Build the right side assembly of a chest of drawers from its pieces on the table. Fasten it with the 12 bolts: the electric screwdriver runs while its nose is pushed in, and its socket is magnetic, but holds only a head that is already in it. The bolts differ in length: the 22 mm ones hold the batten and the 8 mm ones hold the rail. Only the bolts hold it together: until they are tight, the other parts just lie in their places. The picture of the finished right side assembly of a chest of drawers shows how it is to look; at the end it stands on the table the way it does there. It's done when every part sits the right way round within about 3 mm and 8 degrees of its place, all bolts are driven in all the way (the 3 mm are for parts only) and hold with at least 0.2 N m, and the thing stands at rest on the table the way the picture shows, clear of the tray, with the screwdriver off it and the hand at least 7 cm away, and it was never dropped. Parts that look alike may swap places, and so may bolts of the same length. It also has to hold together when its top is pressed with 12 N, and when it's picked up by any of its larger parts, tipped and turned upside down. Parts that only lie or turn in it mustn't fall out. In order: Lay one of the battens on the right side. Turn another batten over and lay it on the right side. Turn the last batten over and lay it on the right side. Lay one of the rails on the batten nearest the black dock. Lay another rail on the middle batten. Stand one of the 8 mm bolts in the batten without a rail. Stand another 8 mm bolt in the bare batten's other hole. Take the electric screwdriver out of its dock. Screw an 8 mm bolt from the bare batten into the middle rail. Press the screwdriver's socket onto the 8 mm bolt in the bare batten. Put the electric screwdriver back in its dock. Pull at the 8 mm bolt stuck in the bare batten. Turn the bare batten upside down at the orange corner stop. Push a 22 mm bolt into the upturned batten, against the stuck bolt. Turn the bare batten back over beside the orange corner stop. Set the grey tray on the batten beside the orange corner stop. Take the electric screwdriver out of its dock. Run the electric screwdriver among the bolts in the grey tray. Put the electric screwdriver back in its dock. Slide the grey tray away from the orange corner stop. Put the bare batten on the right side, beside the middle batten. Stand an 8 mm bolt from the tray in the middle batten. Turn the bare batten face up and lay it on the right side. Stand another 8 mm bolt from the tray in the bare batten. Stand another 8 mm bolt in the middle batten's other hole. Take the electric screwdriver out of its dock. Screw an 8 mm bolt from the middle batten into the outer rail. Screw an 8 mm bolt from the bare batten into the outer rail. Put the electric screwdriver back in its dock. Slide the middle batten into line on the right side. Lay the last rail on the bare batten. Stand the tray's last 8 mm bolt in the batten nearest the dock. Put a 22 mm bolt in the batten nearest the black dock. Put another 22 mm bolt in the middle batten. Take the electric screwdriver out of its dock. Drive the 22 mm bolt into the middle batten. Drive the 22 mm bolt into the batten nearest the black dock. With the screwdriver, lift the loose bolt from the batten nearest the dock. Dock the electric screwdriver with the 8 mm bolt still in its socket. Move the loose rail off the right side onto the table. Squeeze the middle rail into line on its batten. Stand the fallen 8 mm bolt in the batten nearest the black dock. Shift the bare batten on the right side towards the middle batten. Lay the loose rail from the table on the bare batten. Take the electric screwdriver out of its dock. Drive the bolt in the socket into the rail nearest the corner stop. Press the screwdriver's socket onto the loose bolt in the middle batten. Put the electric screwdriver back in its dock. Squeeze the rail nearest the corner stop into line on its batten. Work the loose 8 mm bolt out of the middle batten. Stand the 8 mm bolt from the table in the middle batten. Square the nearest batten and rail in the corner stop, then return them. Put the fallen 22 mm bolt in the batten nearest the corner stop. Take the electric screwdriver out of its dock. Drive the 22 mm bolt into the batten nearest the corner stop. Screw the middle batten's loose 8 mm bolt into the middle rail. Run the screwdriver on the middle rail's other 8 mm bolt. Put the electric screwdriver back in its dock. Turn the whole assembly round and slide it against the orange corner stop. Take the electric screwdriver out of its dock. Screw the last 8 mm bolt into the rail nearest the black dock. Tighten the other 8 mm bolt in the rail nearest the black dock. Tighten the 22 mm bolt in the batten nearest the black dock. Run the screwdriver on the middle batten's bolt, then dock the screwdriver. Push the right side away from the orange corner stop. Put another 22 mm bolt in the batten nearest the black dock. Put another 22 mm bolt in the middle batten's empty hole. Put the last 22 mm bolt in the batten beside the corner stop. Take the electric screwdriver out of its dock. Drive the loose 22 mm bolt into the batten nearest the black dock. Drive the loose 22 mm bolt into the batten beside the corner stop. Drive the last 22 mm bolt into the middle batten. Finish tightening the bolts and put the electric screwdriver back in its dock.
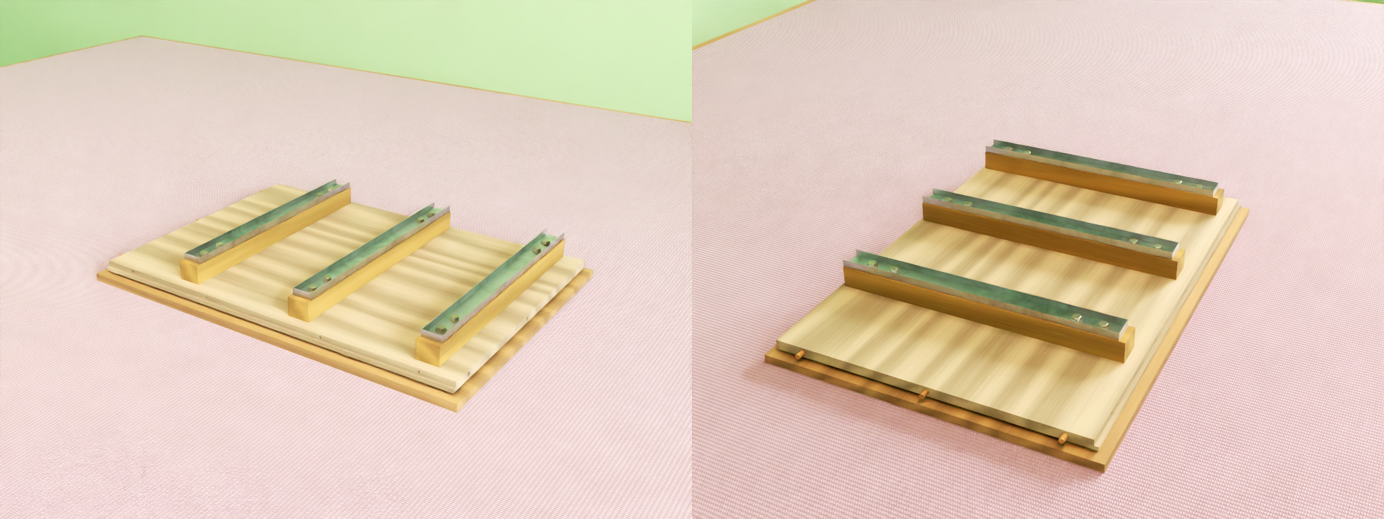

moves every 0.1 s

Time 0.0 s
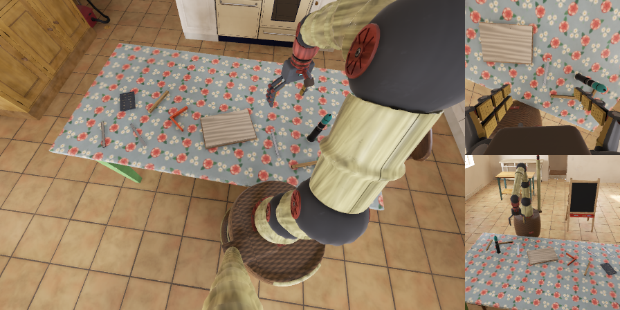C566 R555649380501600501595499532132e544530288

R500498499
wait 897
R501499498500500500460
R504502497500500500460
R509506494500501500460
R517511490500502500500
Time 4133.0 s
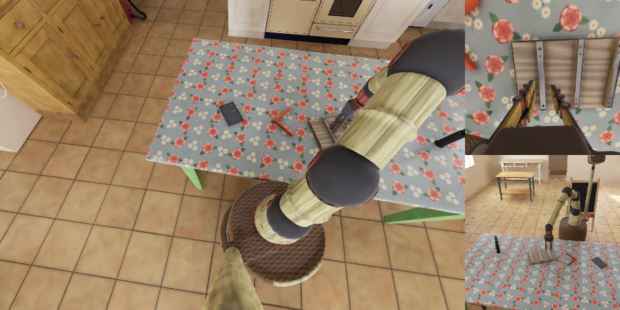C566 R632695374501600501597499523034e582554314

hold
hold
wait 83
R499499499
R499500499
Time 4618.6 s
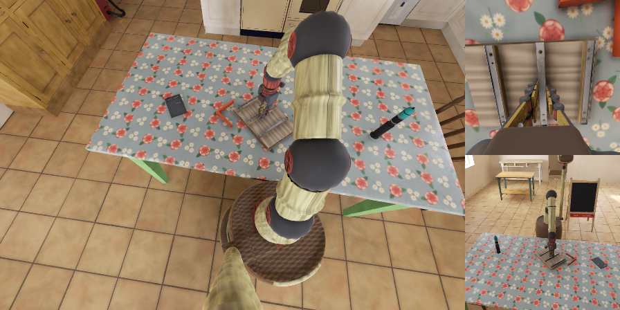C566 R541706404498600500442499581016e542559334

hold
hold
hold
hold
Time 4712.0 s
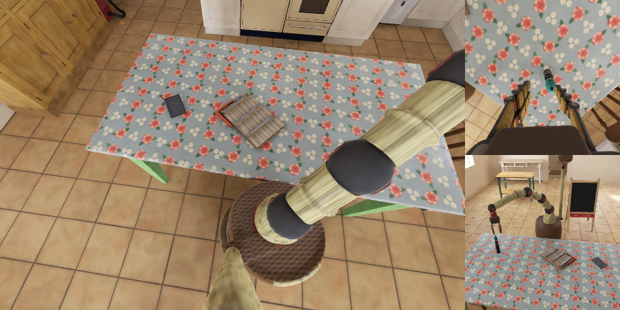C566 R687645376500600500582500558056e603559311

R524502499500486499500
R514501499500491498500
R505500500
R501498499501499499500
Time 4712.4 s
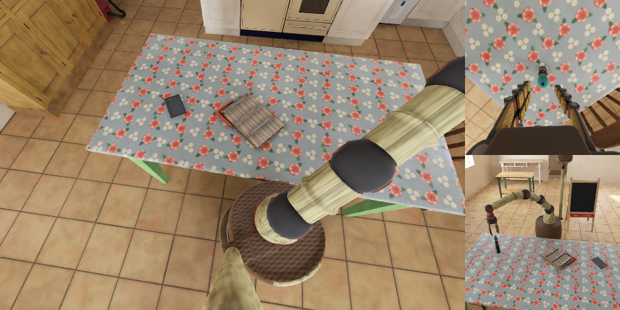C566 R693646376501600500574499567056e608564313

hold
hold
R499498499
hold
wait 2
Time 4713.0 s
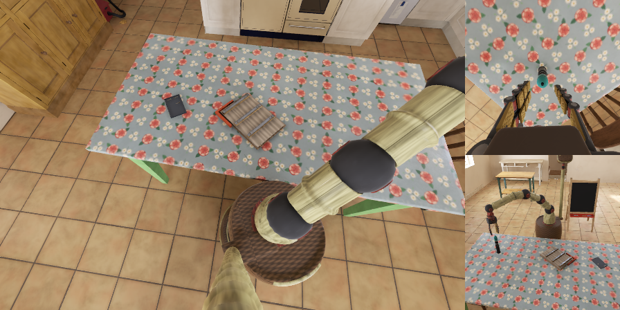C566 R693646376501600501574499567056e608564313

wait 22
R499500499
R500502499
R500505499
R500508499
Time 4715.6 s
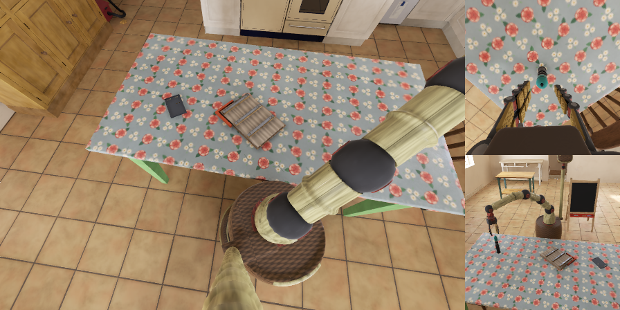C566 R693647376501600501574499567056e608565313

R499514499
R499519499
R498524499
R498527499
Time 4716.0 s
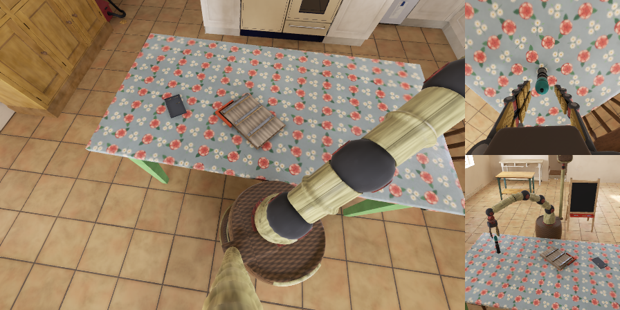C566 R693656376501600501574499567056e609567314

R498529499
R498530499
R498530499
R499528499500500500490
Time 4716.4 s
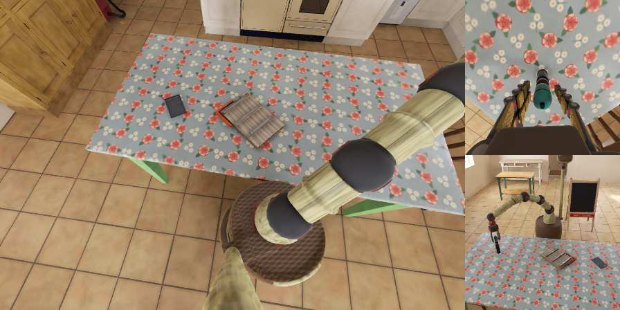C566 R693671376501600501574499567056e611570315

R499524499
R500519499
R499514498
R499510498
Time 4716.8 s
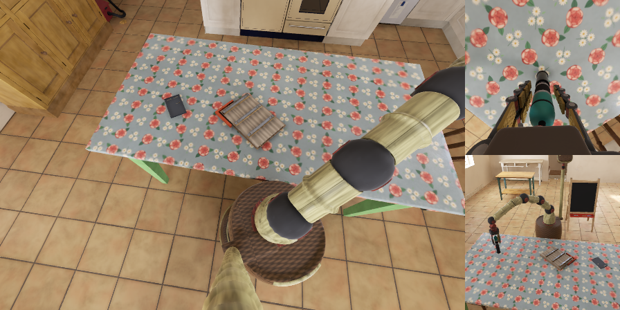C566 R693679376501600501574499567047e612574317

R500505498
R500502498
hold
R499499499500500500460
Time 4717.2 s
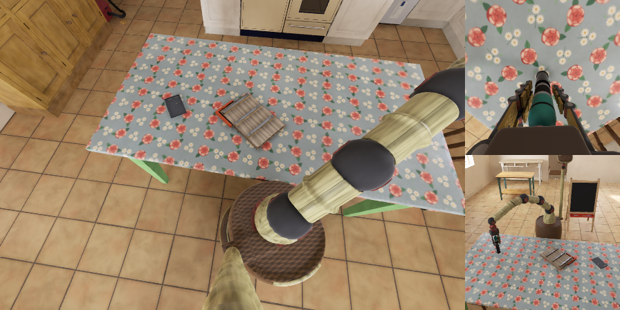C566 R693681376501600501574499567045e613575317

R499498499500500500460
R499498499500500500460
hold
hold
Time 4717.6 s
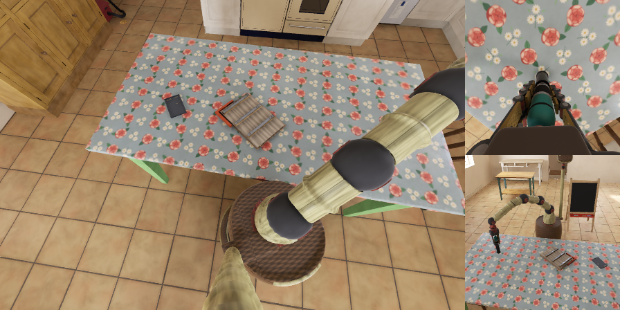C566 R693681376501600500574499567034e613575317

hold
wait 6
R499497498
R499496498
R499493498
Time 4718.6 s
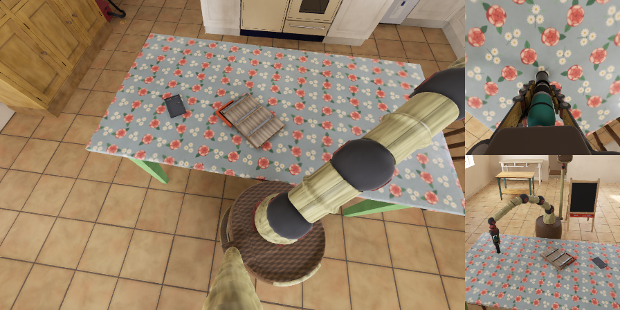C566 R693681376501600501574499567033e613575317

R499490498
R500485499
R500480499
R500475500
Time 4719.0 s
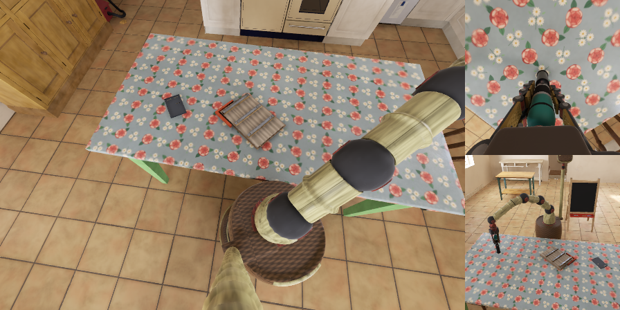C566 R693676376501600500574499567033e612573316

R499470499
R499467499
R500464499
R500464499
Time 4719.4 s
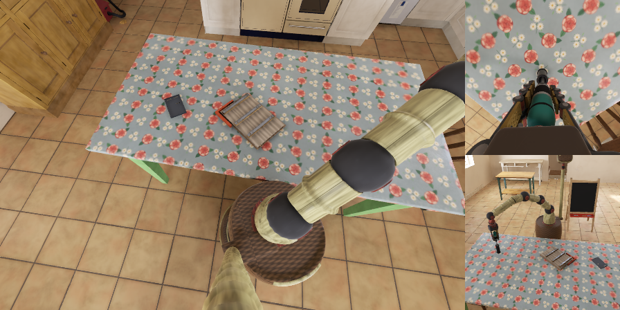C566 R693666376501600501574499567033e610569315

R499465498
R498467498
R498471498
R499477499
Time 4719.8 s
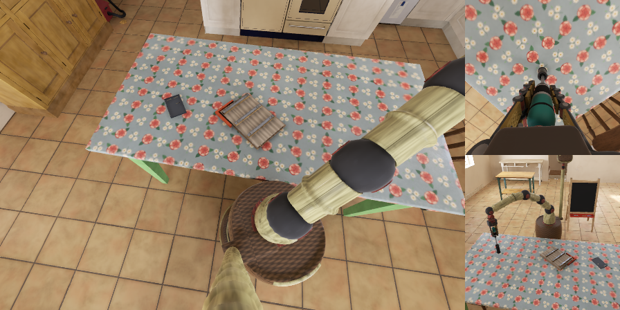C566 R693651376501600501574499567033e608565314

R499484499
R500491499
hold
hold
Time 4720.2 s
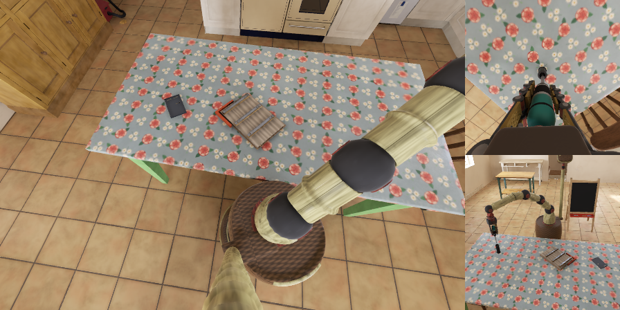C566 R693647376501600500574499567033e608565314

hold
hold
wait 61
R496497500
R492497501
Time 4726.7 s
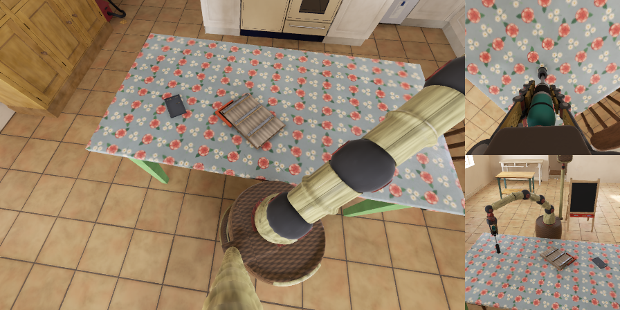C566 R692647377501600500575499567033e608565314

R484499504
R474500507500499500500
R464502511500498500500
R456501515500498500500
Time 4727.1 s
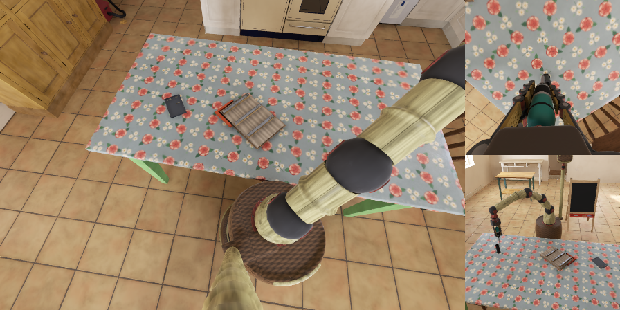C566 R682649380501600501574499568033e602560314

R451502516500498500500
R449502516
R449502516500498501500
R450502517500498501500
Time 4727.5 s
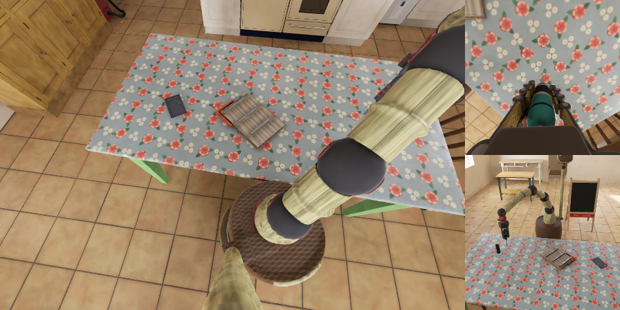C566 R659651388501600500571499570033e590553314

R451503517500498501500
R451503517500498501500
R451503517500498501500
R451503517500498501500
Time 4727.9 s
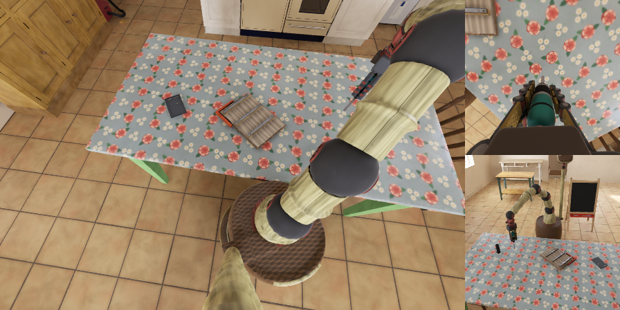C566 R638654396501600500569499572033e581549316

R450502517501498501500
R449503515501498501500
R449502515500498500500
R450502517500498500500
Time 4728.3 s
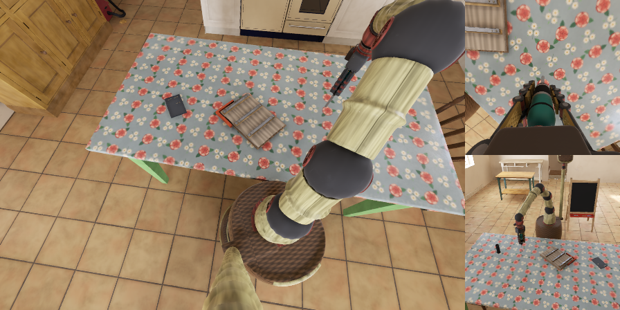C566 R617656404501600500567499574033e571547317

R450502518500498501500
R449504518500498501500
R449505517500498501500
R450505517501498501500
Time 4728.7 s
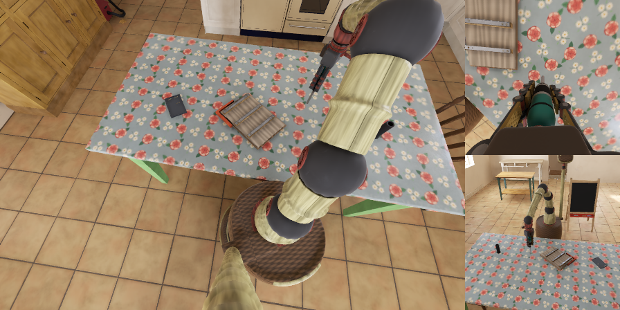C566 R596659411501600500565500576033e563547321

R451504517501498501500
R450503517500498501500
R449503517500498501500
R449503517
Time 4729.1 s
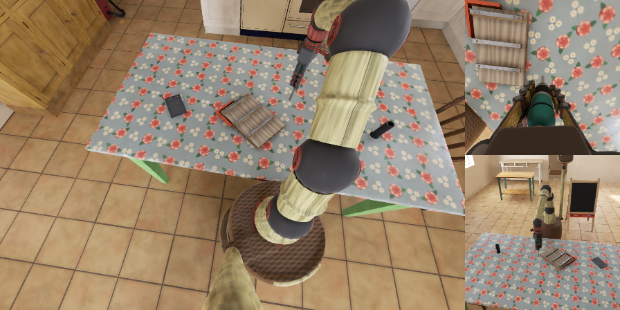C566 R574662419500600500563500578033e556548325

R450503516501498500500
R450504516
R450504516500498501500
R449502517500498501500
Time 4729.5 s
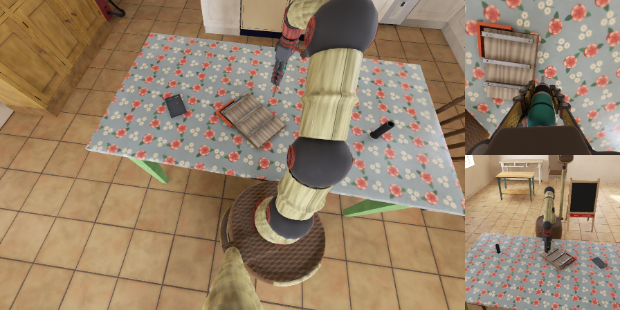C566 R553665426500600500561500579033e547551330

R449502517501498501500
R449503514501498501500
R451504513500498501500
R454503514500498500500
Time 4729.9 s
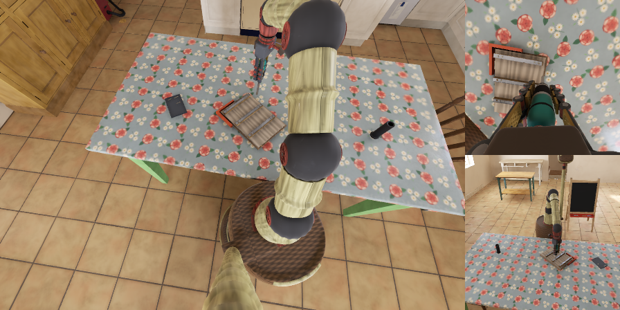C567 R532667433500600499559501581033e539556336

R461504513500498500500
R469505511
R479506507501499501500
R489505503
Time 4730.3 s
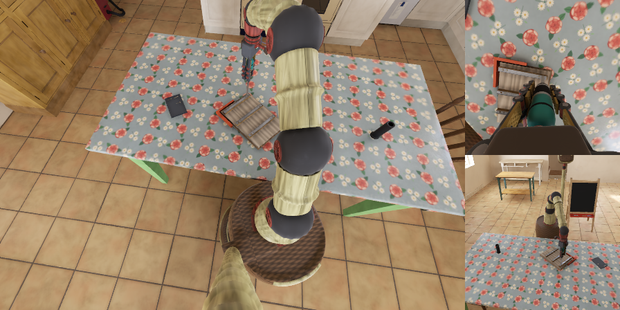C567 R520670437500600500557500582033e533561340

R497502500
R501500499
hold
hold
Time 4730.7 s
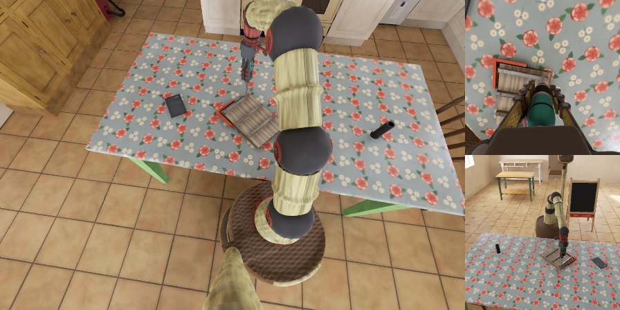C567 R520672438499600500557500582033e532561341

hold
hold
R500497499
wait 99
R501498499
R502498498
R503498497
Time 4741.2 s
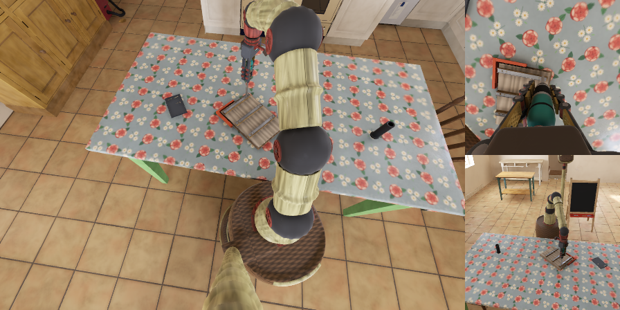C567 R520672438500600500557500582033e532561341

R504498497
R504499497
R504499497
hold
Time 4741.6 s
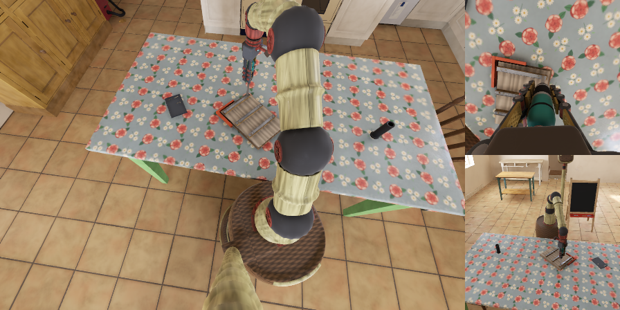C567 R521672437499600500557500582033e533561341

R502497498
R501498498
hold
hold
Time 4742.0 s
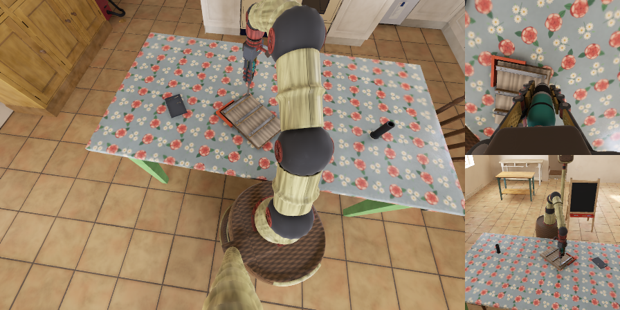C567 R522673437500600500557500582033e533561340

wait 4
R500498498
R500499498
R500500498
hold
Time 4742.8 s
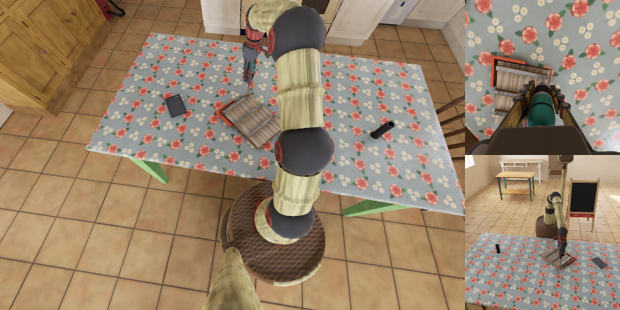C567 R522673436500600500557500582033e533561341

R500499499
R500499499
R500500498
hold
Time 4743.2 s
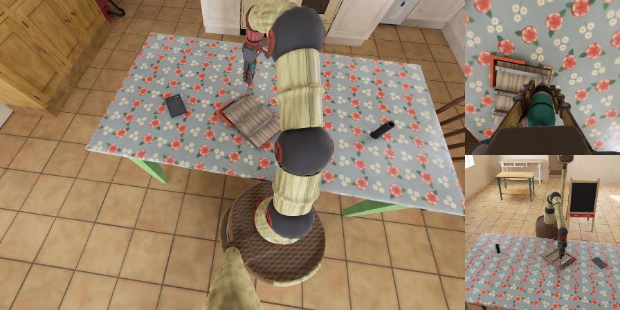C567 R522674436500600500557500582033e533561341

R500497499
R500497499
hold
hold
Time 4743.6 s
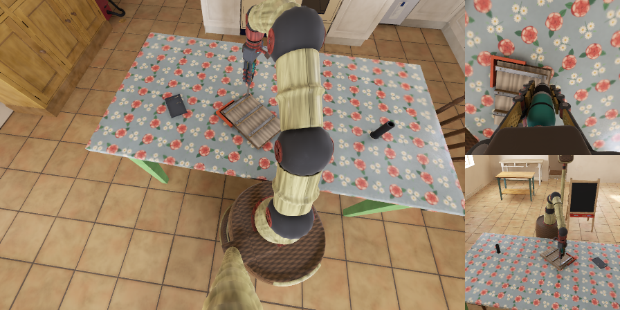C567 R522674436500600500557500582033e533561341

hold
hold
hold
hold
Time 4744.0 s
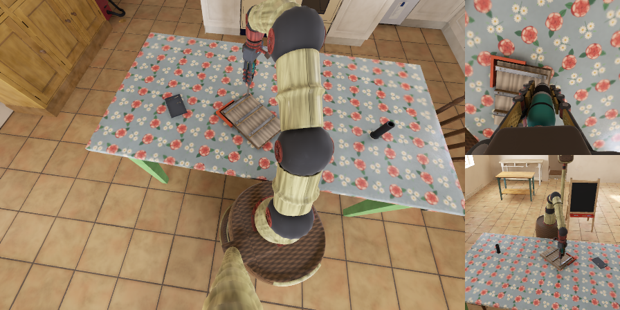C567 R522674436499600500557500582033e533561341

hold
hold
hold
hold
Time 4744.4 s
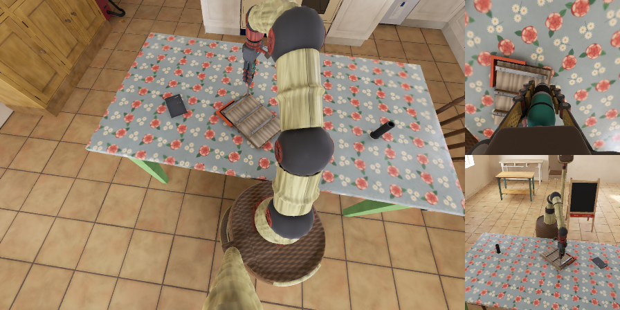C567 R522674436499600500557500582033e533561341

hold
hold
hold
hold
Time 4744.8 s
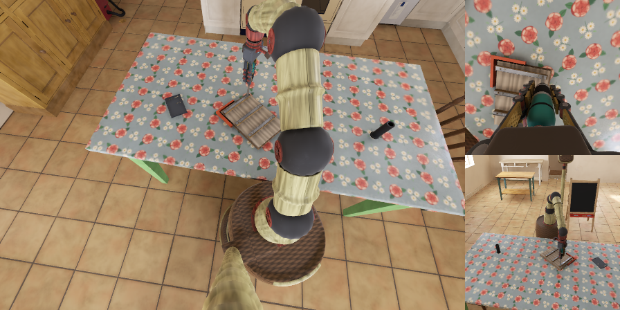C567 R522674436499600500557500582033e533561341

hold
hold
hold
hold
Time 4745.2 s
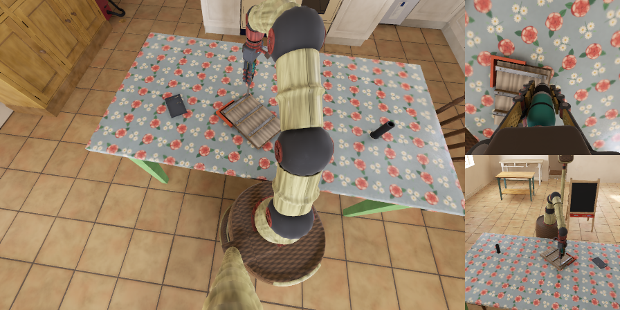C567 R522674436499600500557500582033e533561341

hold
hold
hold
hold
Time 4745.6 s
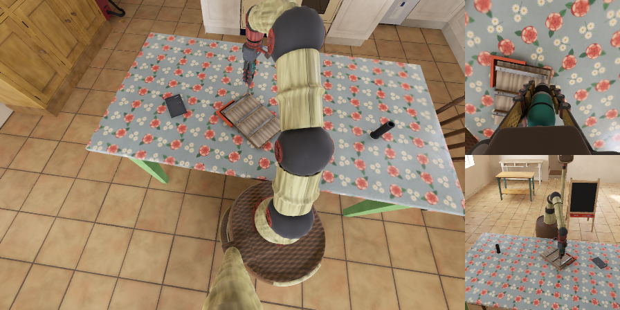C567 R522674436499600500557500582033e533561341

hold
hold
R500499498
R500501498
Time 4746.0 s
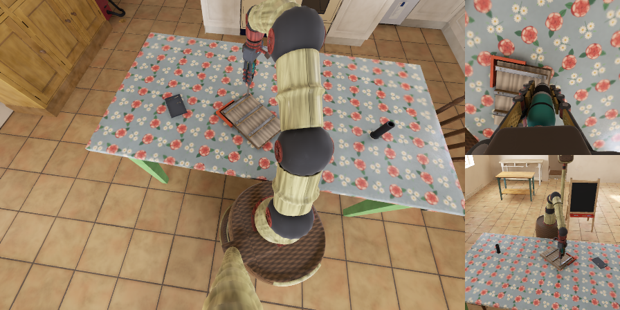C567 R522674436499600500557500582033e533561341

R500503498
hold
R500503499
hold
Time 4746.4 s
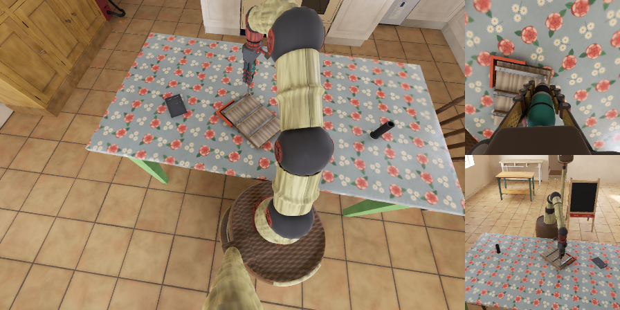C566 R522674437500600500557500582033e533562341

R501504498
hold
hold
R500502498
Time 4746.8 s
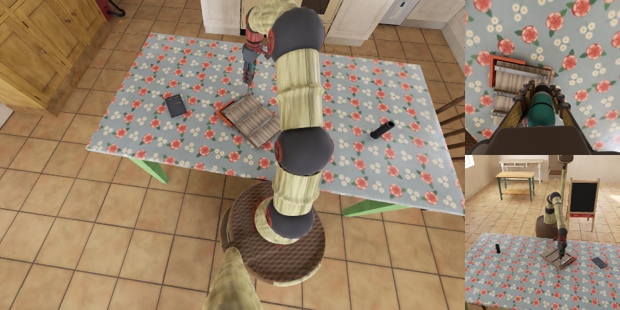C566 R522675437499600500556500583033e533562341

hold
R500503498
hold
hold
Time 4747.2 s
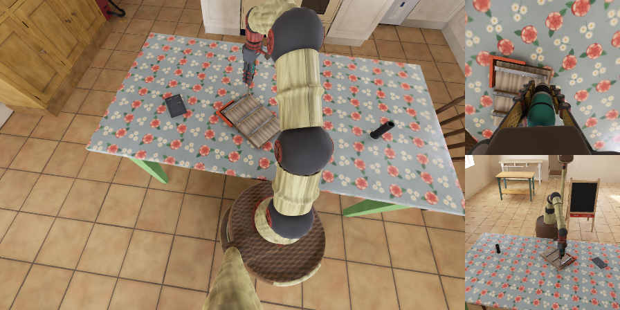C566 R522675437500600500557500582033e533562342

hold
R500503498
hold
hold
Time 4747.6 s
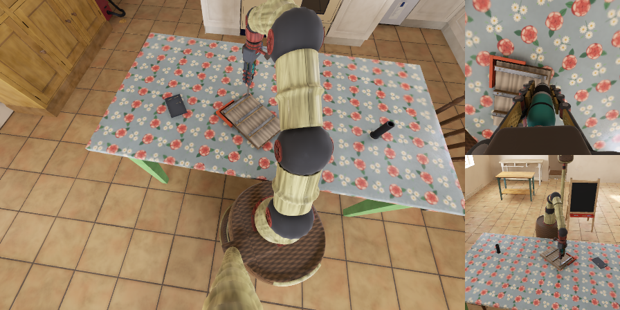C566 R522675437500600500557500582033e533562342

hold
hold
hold
R500502498500499500500
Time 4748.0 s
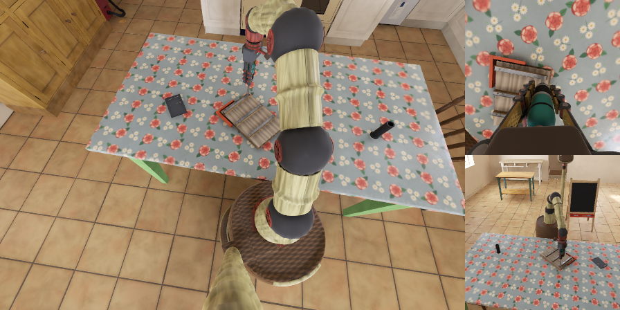C566 R522675437500600500557500582033e533562342

R500501498500496500500
R500495498500493500500
R501481498
R500472499
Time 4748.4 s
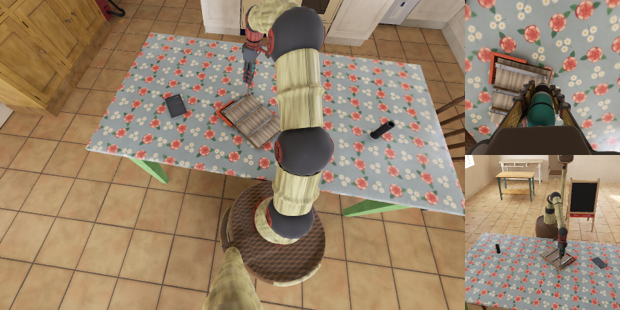C567 R522673436500600500551500586033e533561340

R498472500
R496484501
hold
hold
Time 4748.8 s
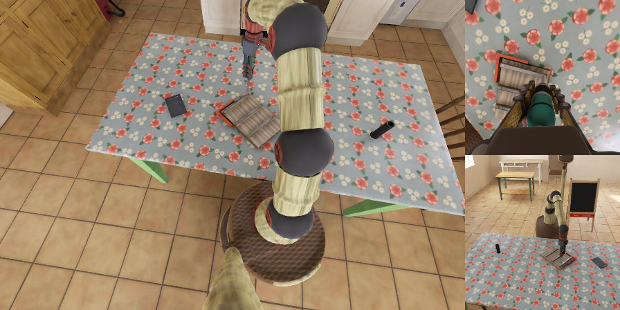C567 R521666437500600500551500586033e533559339

R500497499
hold
hold
hold
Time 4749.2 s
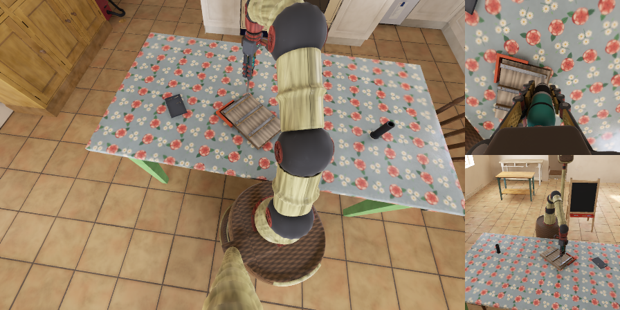C567 R521666437500600500551500586033e533559339

hold
hold
hold
hold
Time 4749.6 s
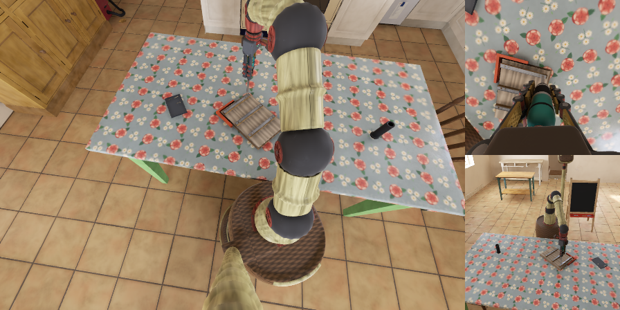C567 R521666437500600500551500586033e533559339

hold
hold
hold
hold
